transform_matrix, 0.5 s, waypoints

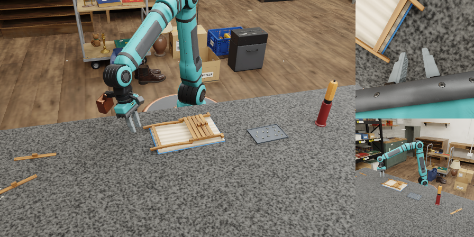R 423 -526 76, 22 14 -97, 54 -84 0, 29. Base. Camera 1378 -929 855, -69 43 -58, 53 85 0
matrix: 0.815 0.537 0.217 0.423 0.520 -0.843 0.138 -0.526 0.257 0.001 -0.966 0.076; gripper: 0.029
base: 0.000 0.000 0.000

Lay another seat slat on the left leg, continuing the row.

matrix: 0.957 0.142 0.254 0.368 0.137 -0.990 0.037 -0.690 0.257 -0.001 -0.967 0.073; gripper: 0.033
